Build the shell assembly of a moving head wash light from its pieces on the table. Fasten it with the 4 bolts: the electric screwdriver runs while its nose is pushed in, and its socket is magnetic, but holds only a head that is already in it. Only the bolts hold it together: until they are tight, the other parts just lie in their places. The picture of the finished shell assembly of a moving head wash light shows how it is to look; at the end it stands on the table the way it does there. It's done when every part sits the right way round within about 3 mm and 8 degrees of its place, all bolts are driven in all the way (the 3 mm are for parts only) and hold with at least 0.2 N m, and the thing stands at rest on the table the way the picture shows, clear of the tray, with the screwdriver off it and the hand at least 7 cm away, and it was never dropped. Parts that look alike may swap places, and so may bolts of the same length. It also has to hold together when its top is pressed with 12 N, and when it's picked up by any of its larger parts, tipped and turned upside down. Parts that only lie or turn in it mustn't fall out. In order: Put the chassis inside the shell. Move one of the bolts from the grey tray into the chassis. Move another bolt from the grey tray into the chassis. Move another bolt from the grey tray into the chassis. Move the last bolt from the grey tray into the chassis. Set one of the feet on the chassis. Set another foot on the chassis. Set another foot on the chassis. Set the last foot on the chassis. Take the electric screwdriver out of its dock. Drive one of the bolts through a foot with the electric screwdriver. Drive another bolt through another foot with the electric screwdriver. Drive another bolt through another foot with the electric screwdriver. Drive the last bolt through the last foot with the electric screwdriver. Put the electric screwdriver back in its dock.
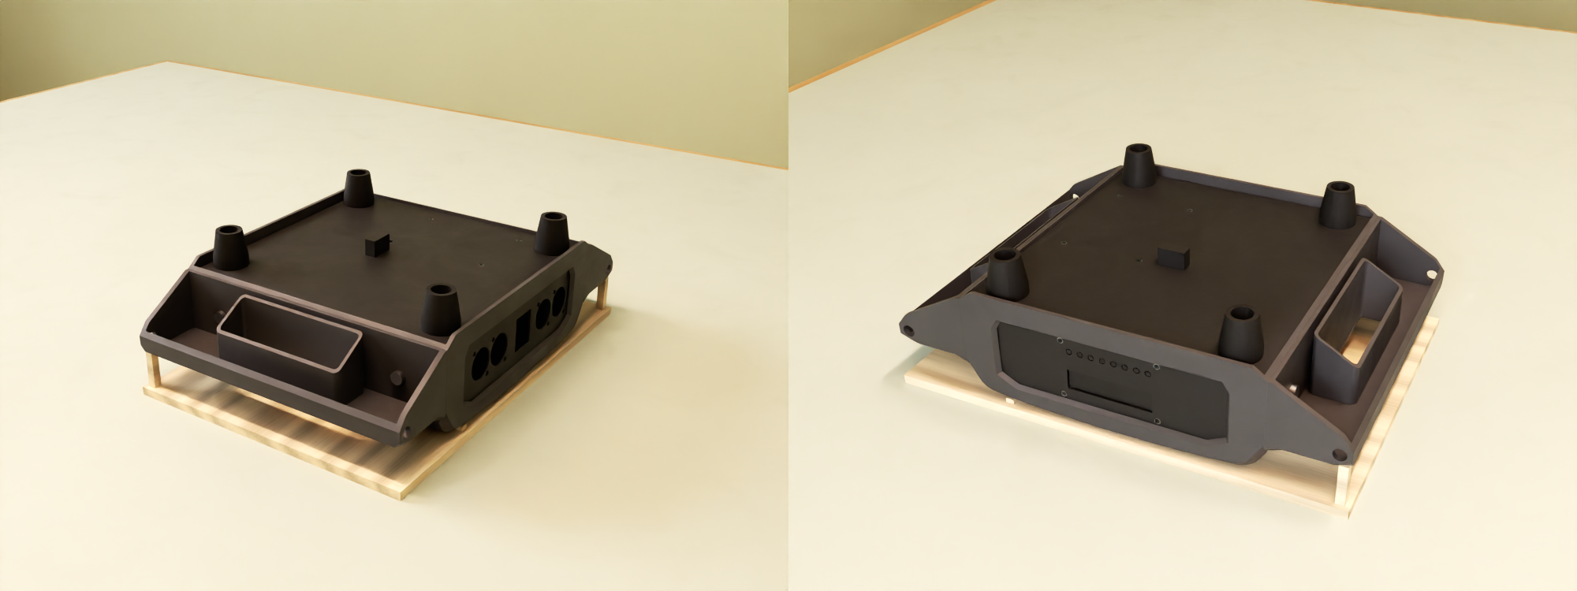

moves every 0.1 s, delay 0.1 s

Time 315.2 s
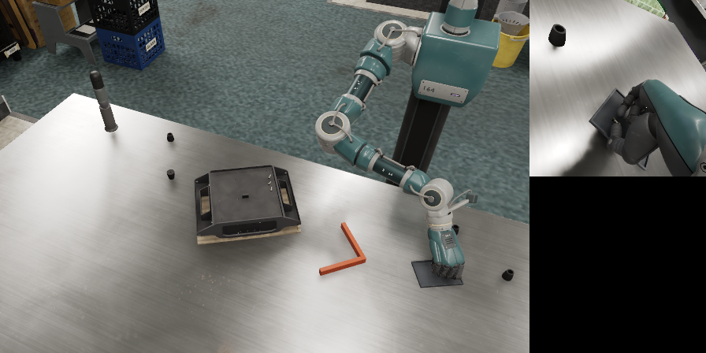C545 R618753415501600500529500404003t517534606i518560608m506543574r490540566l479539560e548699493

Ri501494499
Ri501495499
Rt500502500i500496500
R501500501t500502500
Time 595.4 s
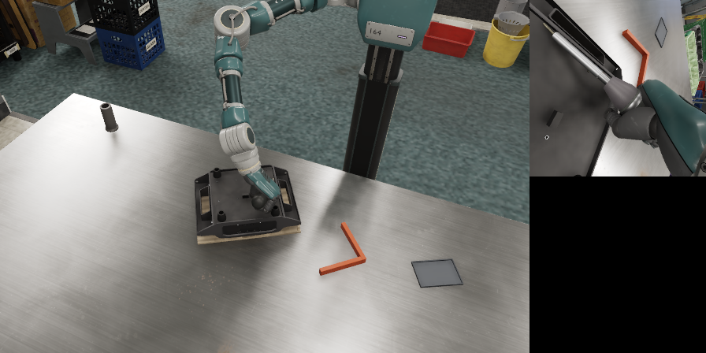C545 R495729443474590464596524489000t537564602i519534573m505533573r491528569l479527568e477642531

R503500509502500500500m501510484
R502502509503500500500
R501503510504500499500
R500502511l498513480
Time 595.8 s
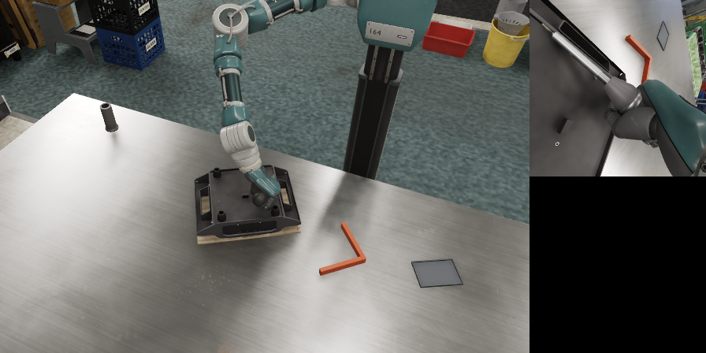C545 R495730446474591467597524490000t537564602i519534573m506533572r491528569l479528568e476642533

R500499511m500510484
R500499511
R499499510r499512482
R499499510e496497506
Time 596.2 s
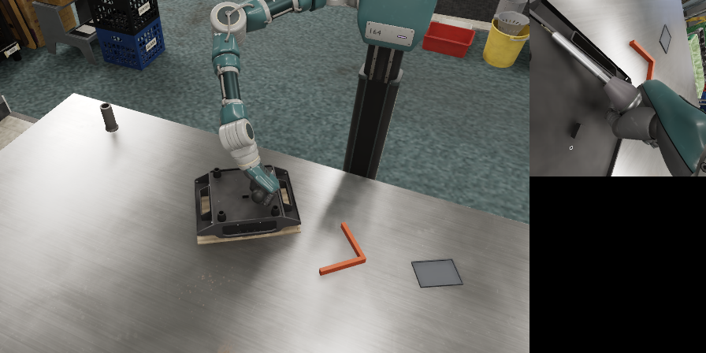C545 R494730451475592468597523491000t537564602i519534573m506533572r491528569l479528568e475641536

R500498510
R500497510i501509482
R501498510
R502498507
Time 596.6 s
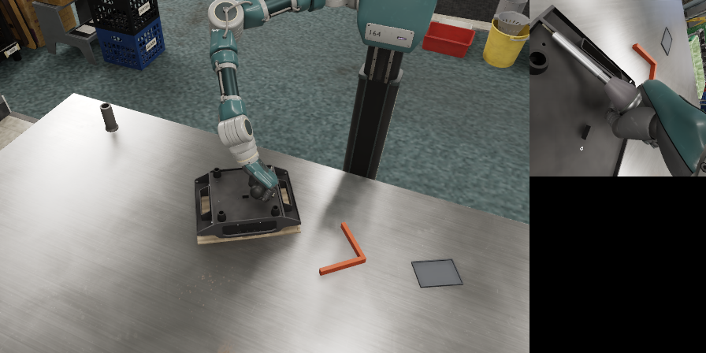C545 R493730454475592468597523491000t537564602i519534573m506533572r491528569l479528568e473640539

R501498504500501501500
R500499504501502504500m500510484
R499498504502504508500i502509482
R497498504503507513500
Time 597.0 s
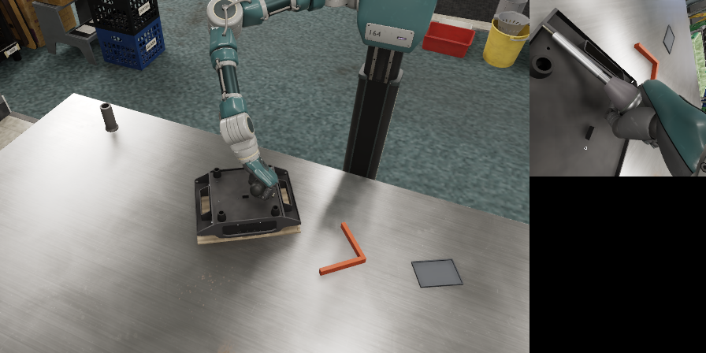C545 R493730456471591470596527488000t536564602i519534573m506533573r491528569l479528568e472639540

R496497505504509516500
R496496506504509517500e505485486
R496496506504509517500e505494490
R497495507504510518500e506499489
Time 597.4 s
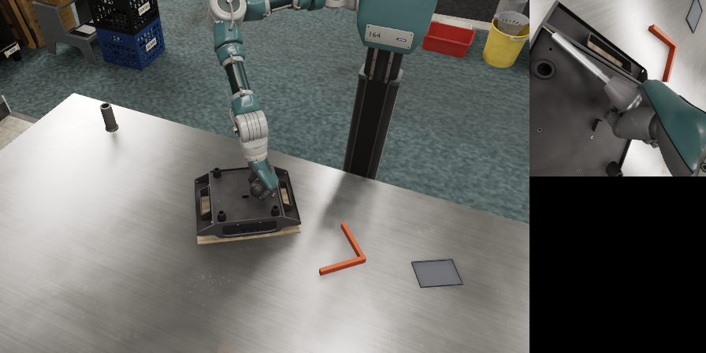C545 R489729457449583479586548480000t536564602i519534573m506533572r491528569l479528568e474631535

R497494506504510518500
R497494506503510518500l499513480e509499484
R497494506503510518500e508504485
R498495507504510517500
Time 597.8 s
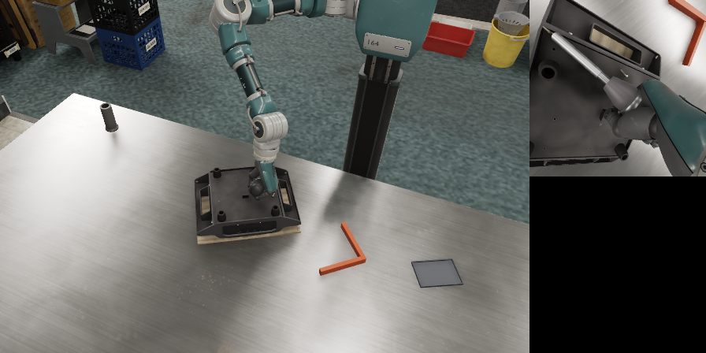C545 R486726459425566493565570471000t536564602i519534573m506533572r491528569l479528568e477631529

R499495506504510517500
R499495506504510518500
R499494506503510518500e515507479
R500494506503510518500e513514484
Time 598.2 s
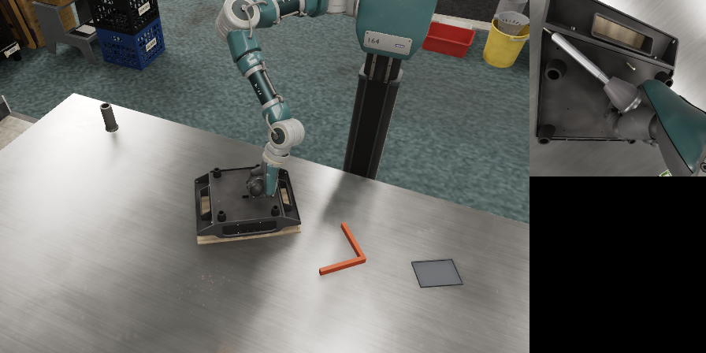C545 R484724461413549506545584469000t536564602i519534573m506533572r491528569l479528568e482631522

R501494506503510518500
R501493506503510518500
R502492505503510518500
R503493505503510518500m499510484
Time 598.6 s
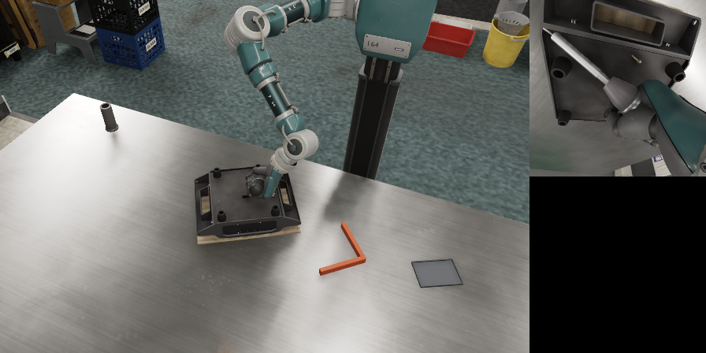C545 R482720464406526521519593469000t536564602i519534573m506533572r491528569l479528568e488634515

R503494505503509516500i503509482
R503495504502506511500
R503497502500504506500m500510484
R502497501r500512482
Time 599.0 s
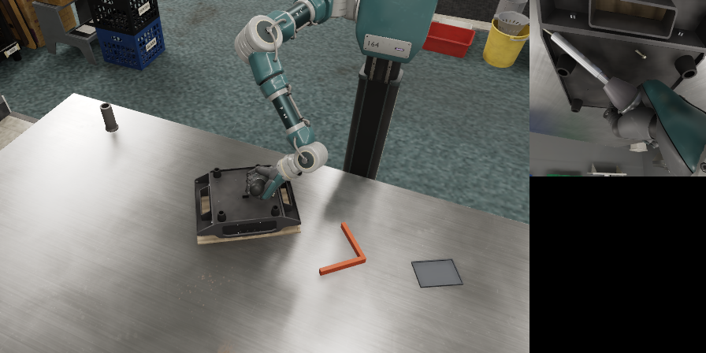C545 R482717465405507531498596472000t537564602i520534573m505533572r491528569l479528568e495637508

R502497498
R504496495
R505496494500500500500
hold
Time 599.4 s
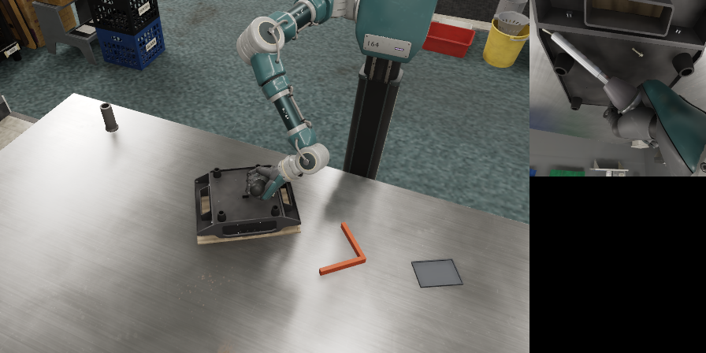C545 R483716464405505532496596472000t537564602i520534573m505533572r492528569l479528568e497638507

Ri502509482r499512482l498513480
hold
hold
R501498500499500499500r498512482
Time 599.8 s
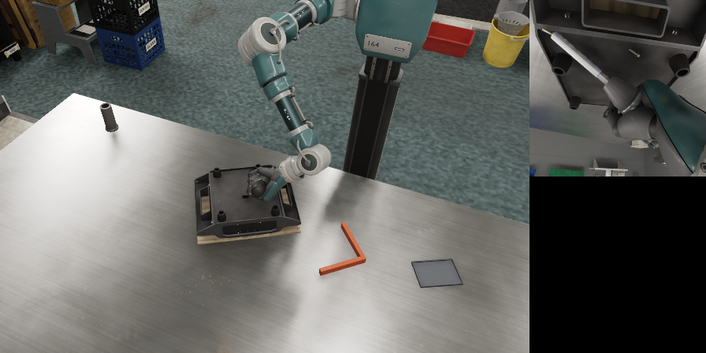C545 R483716463405505532496596472000t537564602i520534573m505533572r492528569l479528568e497638506

hold
Rl499513480
Rm500510484
Rl498513480
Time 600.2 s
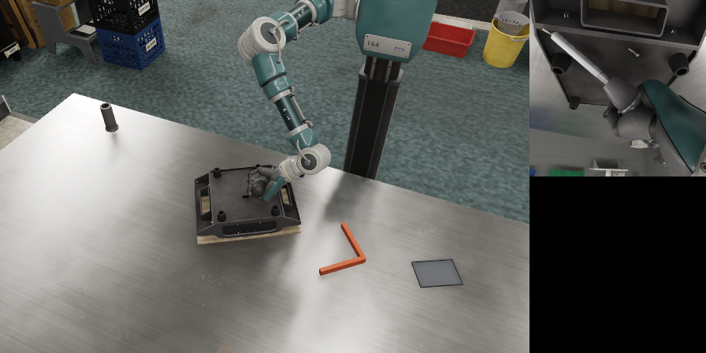C545 R483716463405505532496596472000t537564602i520534573m505533572r491528569l479528568e497638507

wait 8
Rl499513480
hold
hold
hold
Ri501509482
hold
hold
hold
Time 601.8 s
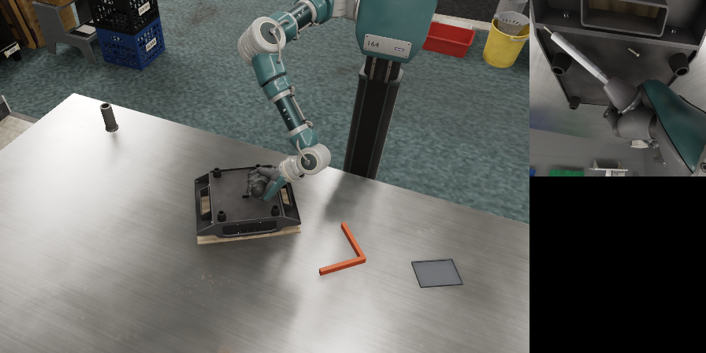C545 R483716463405505532496596472000t536564603i519534573m505533572r491528569l479528568e497638507

hold
Rl498513480
Ri502509482
hold
Rr499512481
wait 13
Rl499513480
Ri503508482m501510485
Rr499512482
hold
hold
hold
Rm500510484
hold
